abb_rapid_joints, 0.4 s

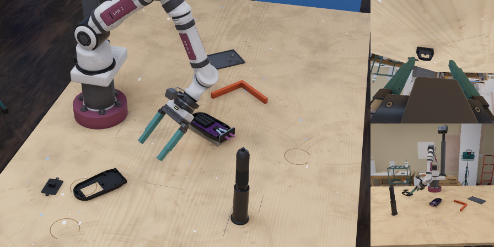R joints 12 44 113 -70 73 -45, 242 -216 81, -47 -59 -65, 79 -61 -2, 80. Camera 686 -1460 1160, -21 77 -60, 96 26 -1
MoveAbsJ [11.5,43.7,113.5,-69.9,73.1,-44.7], vmax, fine, tool0;
g_MoveTo 80.0;

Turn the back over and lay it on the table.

MoveAbsJ [18.0,54.7,117.4,-88.1,80.7,-31.2], vmax, fine, tool0;
